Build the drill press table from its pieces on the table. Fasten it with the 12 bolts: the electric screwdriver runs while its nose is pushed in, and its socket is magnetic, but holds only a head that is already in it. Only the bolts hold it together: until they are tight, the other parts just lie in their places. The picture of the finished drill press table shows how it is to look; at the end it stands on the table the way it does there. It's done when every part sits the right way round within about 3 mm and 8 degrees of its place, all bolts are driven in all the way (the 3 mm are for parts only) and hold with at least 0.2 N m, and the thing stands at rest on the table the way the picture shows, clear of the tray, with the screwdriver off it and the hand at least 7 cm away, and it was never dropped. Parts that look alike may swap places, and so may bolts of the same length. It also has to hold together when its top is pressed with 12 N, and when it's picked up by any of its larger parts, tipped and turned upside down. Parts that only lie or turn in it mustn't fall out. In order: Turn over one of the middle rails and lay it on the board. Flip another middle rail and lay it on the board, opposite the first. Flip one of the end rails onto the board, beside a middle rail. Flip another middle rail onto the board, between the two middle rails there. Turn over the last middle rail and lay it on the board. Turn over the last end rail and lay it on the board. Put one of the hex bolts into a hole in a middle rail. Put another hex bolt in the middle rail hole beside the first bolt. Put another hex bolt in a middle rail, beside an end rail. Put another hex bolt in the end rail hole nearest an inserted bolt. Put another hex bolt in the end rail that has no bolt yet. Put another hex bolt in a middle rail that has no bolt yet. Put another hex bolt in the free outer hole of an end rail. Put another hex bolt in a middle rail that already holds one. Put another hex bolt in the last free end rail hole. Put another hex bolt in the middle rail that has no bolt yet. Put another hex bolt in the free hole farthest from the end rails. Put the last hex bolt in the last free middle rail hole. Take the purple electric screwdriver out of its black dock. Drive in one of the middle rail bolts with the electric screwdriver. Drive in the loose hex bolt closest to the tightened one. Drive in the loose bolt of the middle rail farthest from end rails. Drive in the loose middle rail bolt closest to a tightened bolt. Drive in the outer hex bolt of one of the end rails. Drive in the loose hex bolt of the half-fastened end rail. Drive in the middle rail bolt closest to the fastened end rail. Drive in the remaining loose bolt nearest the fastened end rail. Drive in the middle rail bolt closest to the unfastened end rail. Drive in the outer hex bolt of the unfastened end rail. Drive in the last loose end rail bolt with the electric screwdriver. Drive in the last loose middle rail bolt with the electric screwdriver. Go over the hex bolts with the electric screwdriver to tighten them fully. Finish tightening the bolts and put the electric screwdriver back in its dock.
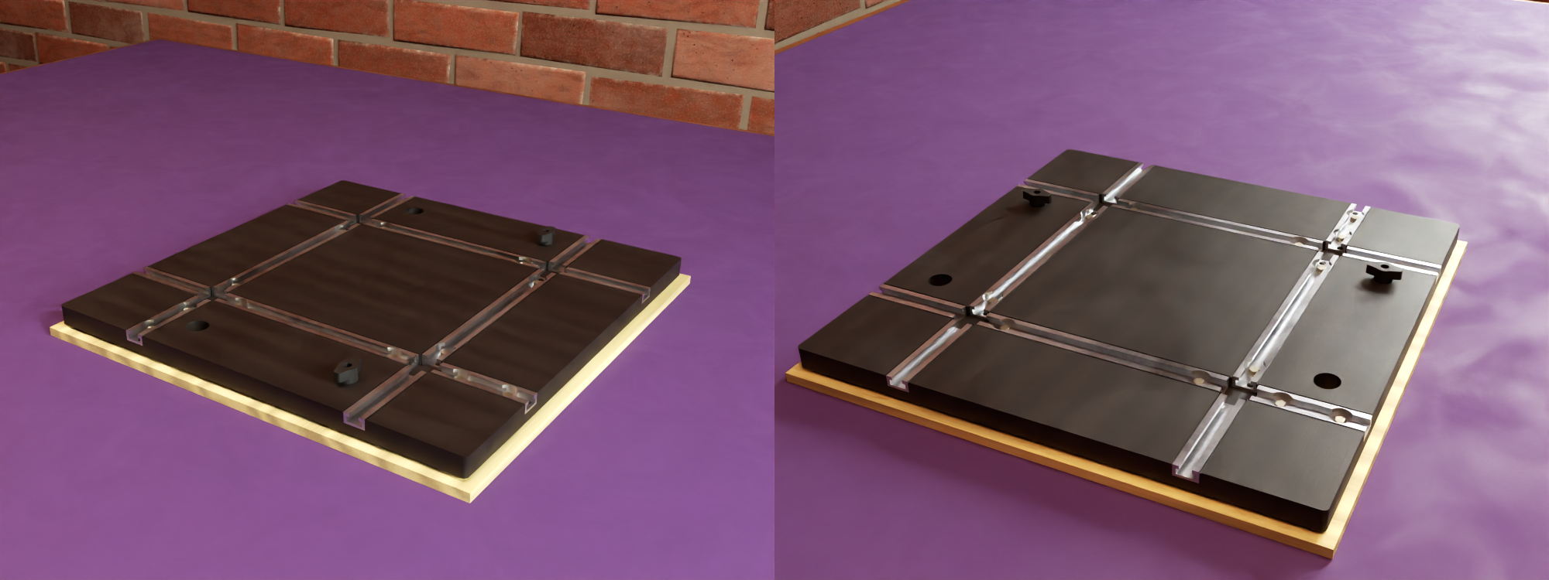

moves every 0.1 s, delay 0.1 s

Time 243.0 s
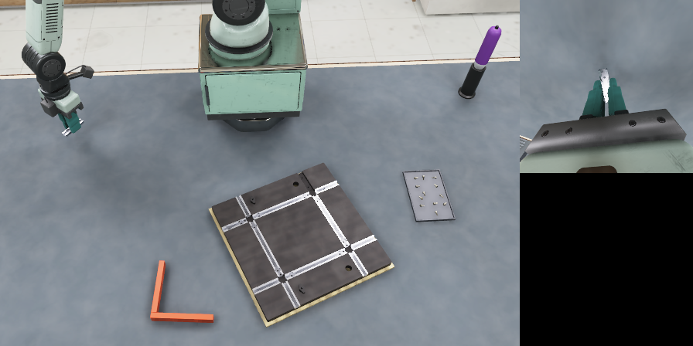C554 R380752472498600501584502446013e411619491

R543494469500490500500
R543496468500490500500
R543496469501490500500
R546495470501490501500
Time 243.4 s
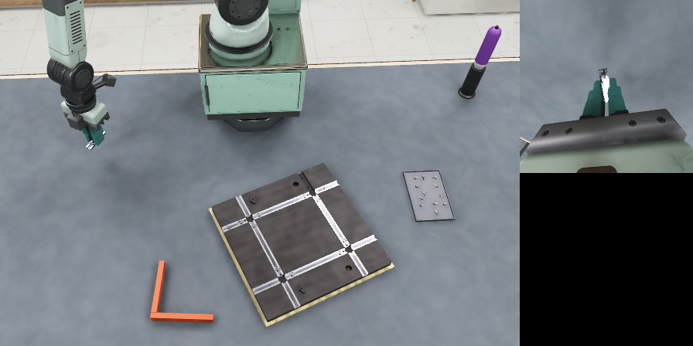C554 R400750459498600501592503460013e421613474

R546496473500491501500
R547496476500492500500
R549496478500491500500
R550496480500491501500
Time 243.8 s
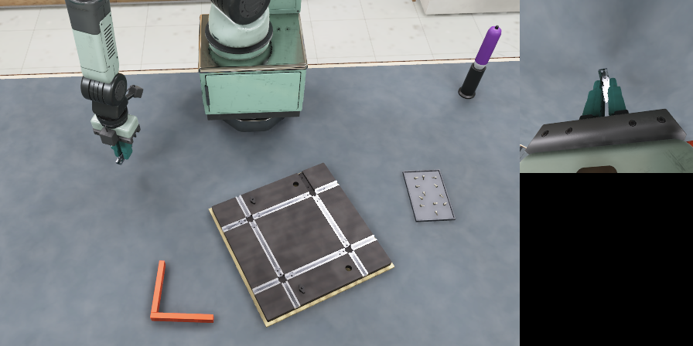C554 R417748448496600501596504471013e432610461

R551497482500491501500
R551498483500491500500
R551499485500491500500
R552500489500491500500
